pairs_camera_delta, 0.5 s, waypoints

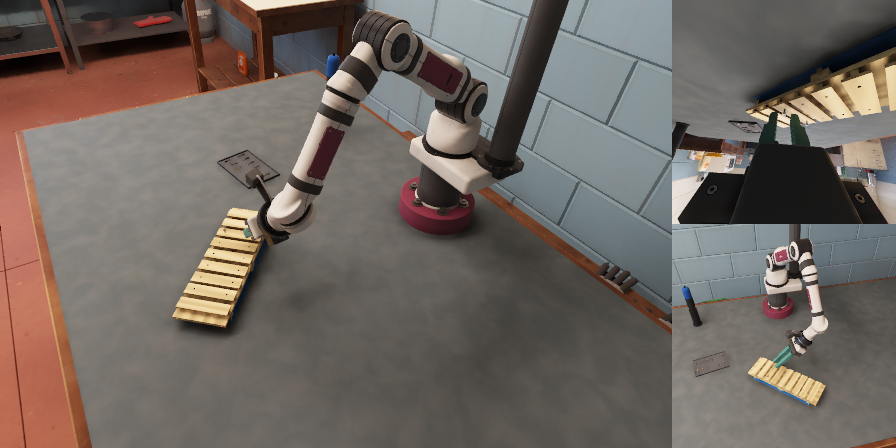R -166 13 936, -41 14 90, -83 36 -43, 18. Camera 685, 4 -75 -66

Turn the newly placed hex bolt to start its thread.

position x=-2 y=-1 z=+5 rotation rx=-27.9 ry=+11.7 rz=-13.5
